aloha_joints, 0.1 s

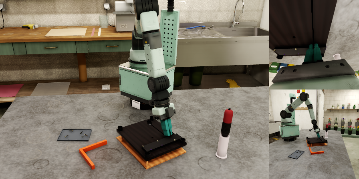R joints -38 49 11 119 -25 -5 -10, 294 341 76, 8 32 -94, -98 18 -2, 6. Camera 1141 840 712, -71 -58 -40, -63 78 0
[-0.669, 0.859, 0.189, 2.070, -0.441, -0.081, -0.177, 0.06]

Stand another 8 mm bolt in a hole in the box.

[-0.662, 0.864, 0.193, 2.070, -0.449, -0.085, -0.184, 0.00]
